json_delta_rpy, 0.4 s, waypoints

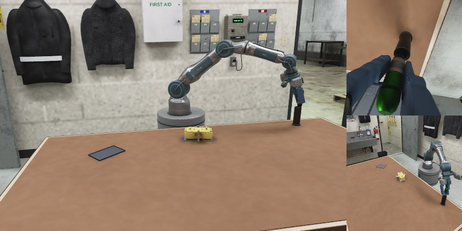R 30 760 146, -10 31 -94, -95 -31 -1, 29. Base. Camera 1818 651 550, -89 -35 -28, -36 93 -2

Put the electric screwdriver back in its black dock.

{"arm": {"position": {"x": -4.8, "y": 0.3, "z": -1.5}, "rotation": {"roll": 0.2, "pitch": -0.1, "yaw": 0.0}, "grip": 0.00}}
